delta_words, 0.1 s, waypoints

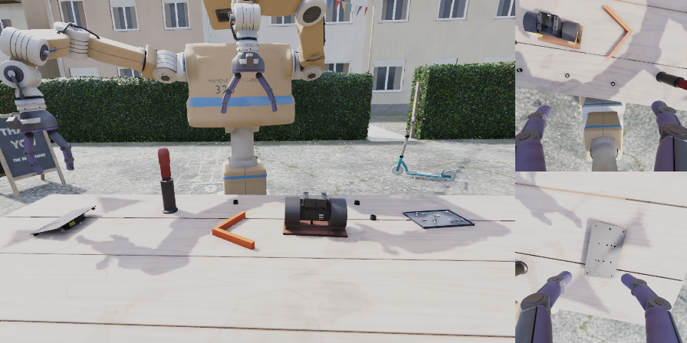R -570 185 721, 9 100 0, -99 9 -5, 66, tips 0 -48 152, 0 35 153. L -25 46 813, 0 100 0, -99 0 -13, 126, tips 0 75 146, 0 -74 147. Base. Camera 366, -1 28 96, 100 2 0

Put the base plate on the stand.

R left 6 down 70 away 2 cw 6 tipright 6 open 18t500497494i500514494 L right 1 B500499500
